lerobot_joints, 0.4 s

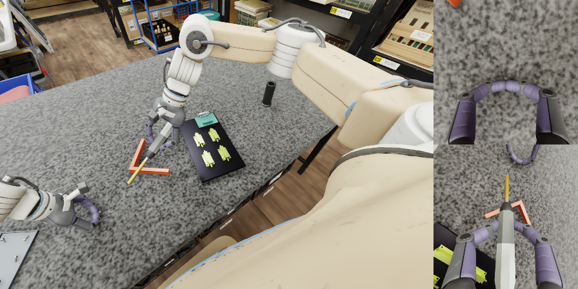R joints 85 30 -79 86 -70 8 119, 458 -108 116, 5 51 -86, 89 38 27, 20, tips 0 -18 146, 0 18 146. L joints 85 24 -102 85 -59 3 150, 425 129 1, 1 -30 -95, -100 0 0, 0, tips 0 7 130, 0 -6 131. Torso joints 439. Base. Head -37 52. Camera 88 -45 541, 49 -37 -79, -60 -80 0
{"right_j1.pos": 85.1, "right_j2.pos": 30.1, "right_j3.pos": -79.3, "right_j4.pos": 85.8, "right_j5.pos": -69.9, "right_j6.pos": 8.1, "right_j7.pos": 119.1, "right_grip.pos": 16, "right_thumb_x.pos": 0.0, "right_thumb_y.pos": -17.9, "right_thumb_z.pos": 145.5, "right_index_x.pos": 0.0, "right_index_y.pos": 18.5, "right_index_z.pos": 145.7, "left_j1.pos": 84.9, "left_j2.pos": 24.3, "left_j3.pos": -102.1, "left_j4.pos": 85.1, "left_j5.pos": -59.3, "left_j6.pos": 2.8, "left_j7.pos": 150.4, "left_grip.pos": 0, "left_thumb_x.pos": 0.0, "left_thumb_y.pos": 6.8, "left_thumb_z.pos": 130.0, "left_index_x.pos": 0.0, "left_index_y.pos": -5.8, "left_index_z.pos": 131.0, "t1.pos": 439.1, "forward.pos": 0.0, "left.pos": 0.0, "turn_left.pos": 0.0, "pan.pos": -37.0, "tilt.pos": 52.0}

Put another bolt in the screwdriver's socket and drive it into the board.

{"right_j1.pos": 75.8, "right_j2.pos": 24.1, "right_j3.pos": -75.9, "right_j4.pos": 86.8, "right_j5.pos": -67.7, "right_j6.pos": 0.7, "right_j7.pos": 145.2, "right_grip.pos": 4, "right_thumb_x.pos": 0.0, "right_thumb_y.pos": 15.9, "right_thumb_z.pos": 126.5, "right_index_x.pos": 0.0, "right_index_y.pos": -25.7, "right_index_z.pos": 116.9, "left_j1.pos": 84.9, "left_j2.pos": 24.4, "left_j3.pos": -102.1, "left_j4.pos": 85.1, "left_j5.pos": -59.2, "left_j6.pos": 2.8, "left_j7.pos": 150.3, "left_grip.pos": 0, "left_thumb_x.pos": 0.0, "left_thumb_y.pos": -1.3, "left_thumb_z.pos": 124.8, "left_index_x.pos": 0.0, "left_index_y.pos": 9.0, "left_index_z.pos": 120.9, "t1.pos": 439.3, "forward.pos": 0.0, "left.pos": 0.0, "turn_left.pos": 0.0, "pan.pos": -37.0, "tilt.pos": 52.0}
